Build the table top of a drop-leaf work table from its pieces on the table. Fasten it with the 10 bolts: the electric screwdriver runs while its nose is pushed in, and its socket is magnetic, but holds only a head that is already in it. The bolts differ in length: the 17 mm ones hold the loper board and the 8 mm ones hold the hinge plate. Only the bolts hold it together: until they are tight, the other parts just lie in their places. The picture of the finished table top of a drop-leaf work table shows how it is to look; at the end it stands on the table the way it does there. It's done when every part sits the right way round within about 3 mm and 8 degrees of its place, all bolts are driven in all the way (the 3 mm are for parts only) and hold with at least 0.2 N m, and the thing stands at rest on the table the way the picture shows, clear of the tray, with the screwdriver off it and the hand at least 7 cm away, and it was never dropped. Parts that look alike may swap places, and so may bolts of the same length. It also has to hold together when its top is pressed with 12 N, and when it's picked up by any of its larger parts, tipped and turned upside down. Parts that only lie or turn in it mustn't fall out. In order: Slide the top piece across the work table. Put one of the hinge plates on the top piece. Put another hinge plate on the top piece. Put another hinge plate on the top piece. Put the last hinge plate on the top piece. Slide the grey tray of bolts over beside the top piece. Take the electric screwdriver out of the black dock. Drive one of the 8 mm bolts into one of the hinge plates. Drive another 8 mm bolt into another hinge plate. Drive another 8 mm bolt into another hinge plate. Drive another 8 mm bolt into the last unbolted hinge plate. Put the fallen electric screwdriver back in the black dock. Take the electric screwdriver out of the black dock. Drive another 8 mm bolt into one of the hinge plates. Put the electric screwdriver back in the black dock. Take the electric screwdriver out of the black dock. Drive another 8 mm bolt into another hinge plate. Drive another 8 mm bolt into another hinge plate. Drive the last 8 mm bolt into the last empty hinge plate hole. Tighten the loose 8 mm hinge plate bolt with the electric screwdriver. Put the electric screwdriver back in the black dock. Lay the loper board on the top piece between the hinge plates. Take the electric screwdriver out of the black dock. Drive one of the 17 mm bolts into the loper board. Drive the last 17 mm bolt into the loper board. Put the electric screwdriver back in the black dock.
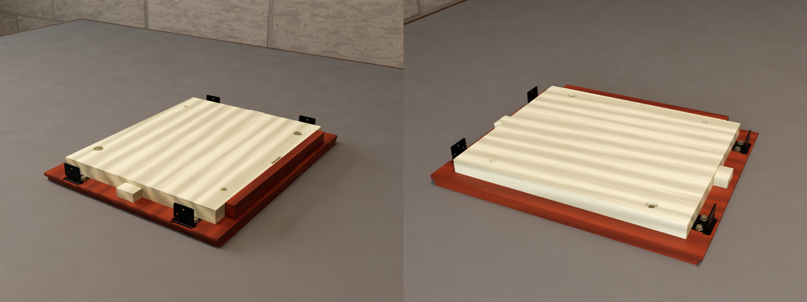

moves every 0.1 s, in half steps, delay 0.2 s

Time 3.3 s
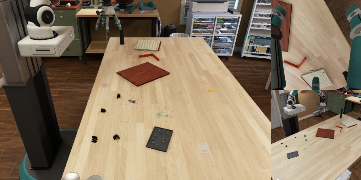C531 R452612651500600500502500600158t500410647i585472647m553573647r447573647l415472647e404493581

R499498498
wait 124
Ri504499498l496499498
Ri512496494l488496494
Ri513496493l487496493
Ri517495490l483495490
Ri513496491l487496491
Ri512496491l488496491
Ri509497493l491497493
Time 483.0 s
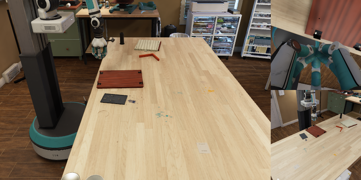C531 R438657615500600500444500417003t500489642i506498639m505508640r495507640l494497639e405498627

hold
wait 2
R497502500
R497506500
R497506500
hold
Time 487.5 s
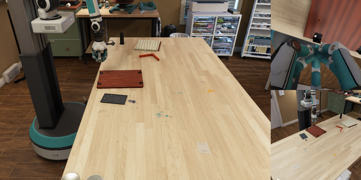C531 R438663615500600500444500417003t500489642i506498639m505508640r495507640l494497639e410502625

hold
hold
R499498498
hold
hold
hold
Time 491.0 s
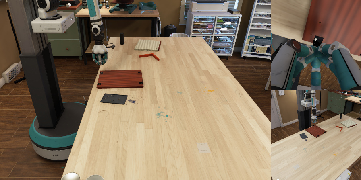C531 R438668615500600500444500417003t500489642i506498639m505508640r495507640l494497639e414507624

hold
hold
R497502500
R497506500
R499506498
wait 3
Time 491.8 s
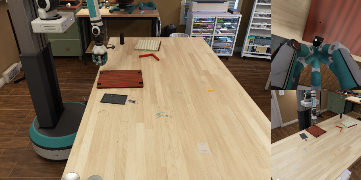C531 R438669615500600500444499417003t500489642i506498639m505508640r495507640l494497639e415508623

hold
hold
R497502500
R497506500
R500506500
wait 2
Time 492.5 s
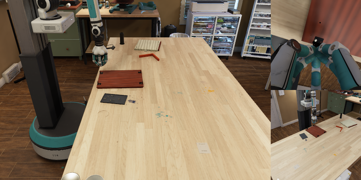C531 R438670615500600500444500417003t500489642i506498639m505508640r495507640l494497639e416508623

hold
hold
hold
R497498500
R497494500
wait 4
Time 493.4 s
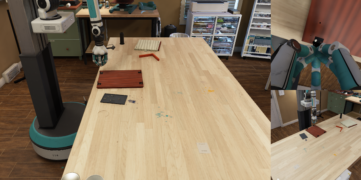C531 R438670615500600500444500417003t500489642i506498639m505508640r495507640l494497639e415508623

hold
hold
hold
hold
R499498498
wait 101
R497496500t500512492i485506489m490485488r510486488l515506489
R497490500t500516489i480507484m487481483r513482483l520507484
R500480500t500513492i484506488m489485487r510485488l515506488
R499472498t500517489i479507483m486481482r513481483l520507483
R497470497500502500500t500492505i512497507m506507506r494508506l489497507
R497468497t500492504m506508506l488497507
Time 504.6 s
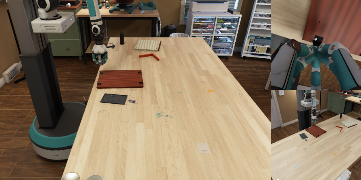C531 R438667615500600500444500417004t500489642i506498640m505508641r495507641l494497640e414507624

R496468495500504500500t500489503i515496506m507510505r492510505l486496506
R495470491500506500500t500495501i507498502m503505502r496505502l493498502
R495472486500506500500i504499500m502503500l496499500
R494472484500508500500t500499500i502499500r499501500l498499500
R493472480500512500500t500497500i504499500m502503500r498503500l496499500
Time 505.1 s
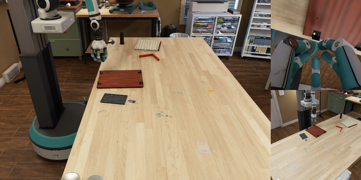C531 R437659614500600499441500419026t500478647i519494647m512517647r488517647l481494646e408500625

R490474474500516500500t500496500m502503500
R488476465500520500500i503499500r498503500l497499500
R484478458500524500500t500498500m502502500
R482480449500528500500t500498500i503499500m502503500r498503500l497499500
R481482445500532500500t500497500l497499500
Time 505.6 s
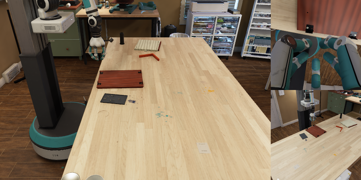C531 R435652607500600500430500429033t500475647i523493646m514520646r486520646l477492646e401496624

R481482442500534500500t500497500i503499500m502503500r498503500l496499500
R480482441500534500500t500497500
R480484441500534500500t500497500i503499500m502502500r498503500l497499500
R480484441498536501500
R480484441498536501500t500497500i504499500m502503500r498503500l497499500
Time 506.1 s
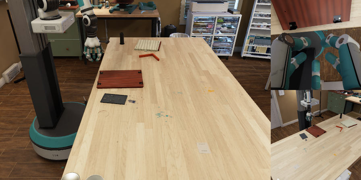C531 R431648591500600500411500454042t500471647i527492646m517523646r483523646l473491646e394494617

R480482441500534500500i503499500
R480482441500534500500t500497500i504499500m502503500r498503500l497499500
R480482441498534501500i502499500
R480482443498534501500t500497500i503499500m502503500r498503500l497499500
R481482442500534500500m502502500r499502500
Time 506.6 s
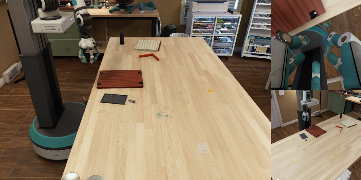C531 R426643575500600500401500486050t500467647i532490646m519527646r481527646l469490646e388493612

R481482442500534500500t500497500i503499500m502503500r498502500l496499500
R480482441498534501500l498499500
R480484441498534501500t500497500i503499500m502502500r498503500l497499500
R478484442500534500500r499502500
R478482442499534498500t500497500i503499500m502502500r498503500l497499500
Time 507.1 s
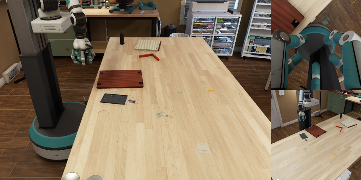C531 R421639559499600500402499518058t500463647i535489646m522530646r478530647l465489646e384494606

R481480442497534500500
R481480442498534501500t500497500i503499500m502503500r498503500l497499500
R481482442500534500500i502499500m501502500r499501500
R481484442500534500500t500497500i503499500m502503500r498502500l497499500
R480482443500534500500i502499500m501501500r499501500
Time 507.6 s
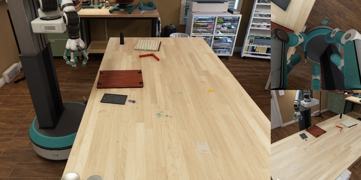C531 R416634542500600500413500549066t500459647i539488647m524533647r476533647l461487646e380495601

R481482448500532500500t500497500i503499500m502503500r498503500l497499500
R482484455498528501500i502499500m501501500r499502500
R487488464498522501500t500497500i503499500m502503500r498503500l497499500
R490490474500516500500t500495500i506498500m503505500r497505500l494498500
R494494484500510500500t500492500i508497500m505507500r495507500l492497500
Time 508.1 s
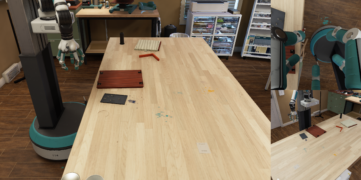C531 R411630528500600500431499572073t500455647i542486647m526536647r474536647l458486647e378498595

Rt500490500i510497500m506509500r494509500l490497500
Rt500489500i511496500m507509500r493509500l489496500
Rt500489500i511496500m507510500r493509500l489496500
Rt500489500i511496500m507509500r493509500l489496500
Rt500489500i511497500m507509500r493509500l489497500
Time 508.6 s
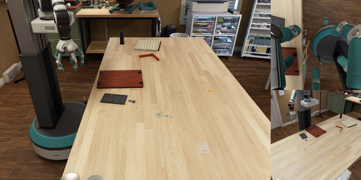C531 R410629525500600500435499576100t500442647i555482647m534547647r466547647l445482647e377499594

Rt500489500i511497500m507509500r493510500l489497500
Rt500489500i511497500m507510500r493510500l489497500
Rt500488500i511496500m507510500r493509500l489496500
Rt500489500i511496500m507509500r493509500l489496500
Rt500490500i511496500m506509500r494509500l489496500
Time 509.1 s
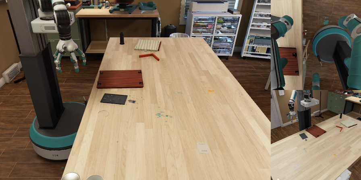C531 R410629525500600500435499576132t500426647i570477647m543560647r456560647l430477647e377499594

Rt500493500i508497500m505507500r495507500l492497500
hold
Ri501500500m501501500r499501500
hold
hold
hold
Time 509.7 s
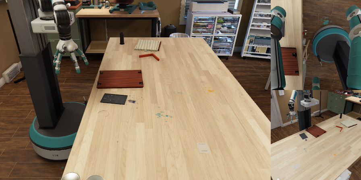C531 R410629525500600500435499576158t500410647i586472647m553573647r447573647l415472647e377499594

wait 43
R500498503500498500500
R502498509500486500500
R506500519500472500500
R510502526499458498500
R512502529499446498500
R513502534500440500500
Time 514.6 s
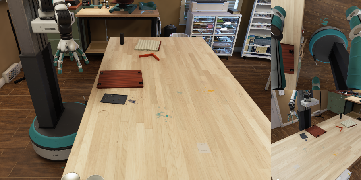C531 R411630527499600500425499566158t500410647i585472647m553573647r447573647l415472647e378499594

R516502537500436500500
R516502539500434500500
R517502538500432500500
R516500537502432499500
R513500536502434499500
